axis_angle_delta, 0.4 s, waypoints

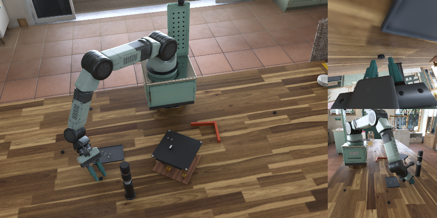R 436 -399 27, 61 35 -71, -50 87 1, 30. Camera 1272 -223 1213, -71 11 -70, 18 98 -3

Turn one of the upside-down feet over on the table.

position: 0.0 0.0 -0.8; rotation: -0.78 -0.60 -0.16 0.2
